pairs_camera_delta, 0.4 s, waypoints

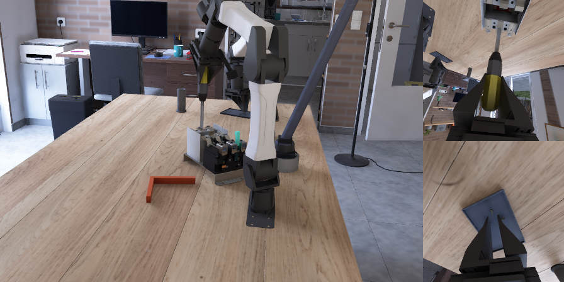R 152 -145 1980, 3 96 27, -69 22 -69, 17. L -22 -189 1353, -30 58 76, -89 12 -45, 30. Camera 1302, 3 -94 -33

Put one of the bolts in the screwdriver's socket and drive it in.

R: position x=+0 y=+0 z=+0 rotation rx=-0.1 ry=+0.0 rz=+0.0 grip=-1 | L: position x=-1 y=+2 z=+2 rotation rx=-0.3 ry=+0.0 rz=-0.2 grip=-10
